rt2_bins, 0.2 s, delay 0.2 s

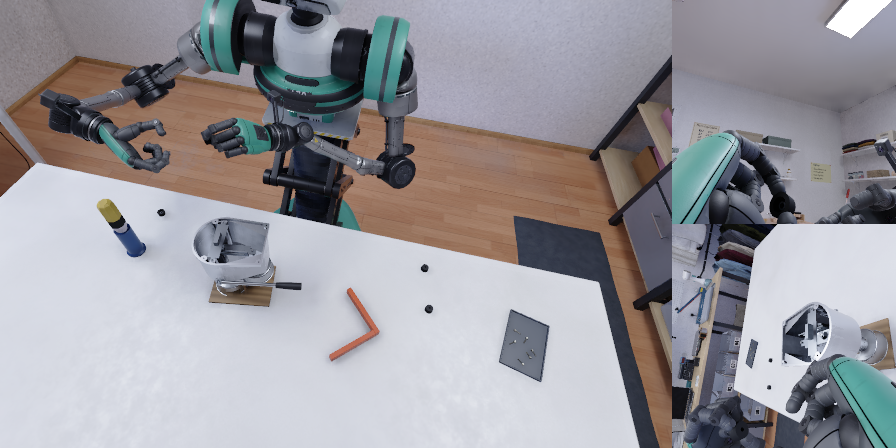R 413 -201 325, -48 87 5, 74 43 -52, 18, tips 17 24 107, 17 70 108, 6 44 74, -10 40 66, -22 40 59. L 397 -131 331, 47 -86 -20, -55 -11 -83, 7, tips 18 -32 106, 18 -61 108, 6 -45 63, -10 -43 56, -22 -42 51. Base. Camera 925 245 851, -60 -9 -80, -22 97 5

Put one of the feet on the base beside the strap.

0 126 116 119 107 112 135 207 128 128 128 128 128 128 128 128 128 128 128 128 128 128 128 137 131 119 153 141 129 255 128 128 128 128 128 128 128 128 128 128 128 128 128 128 128 128 128 128
